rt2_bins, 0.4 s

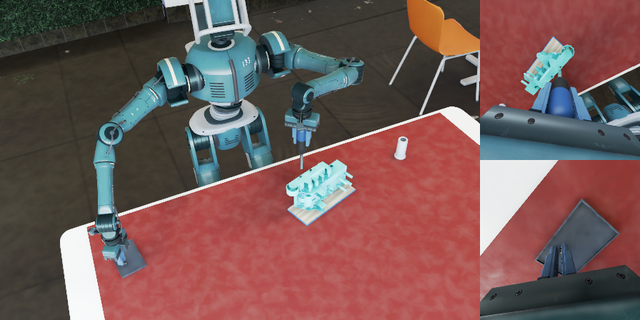R 434 -585 26, 0 0 -100, -87 50 0, 8. L 431 140 323, -1 1 -100, -70 -72 0, 34. Base. Camera 1615 -470 1454, -71 22 -67, 36 93 -7

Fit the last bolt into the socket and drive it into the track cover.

0 128 128 125 128 128 128 234 128 128 128 128 128 128 198 128 128 128
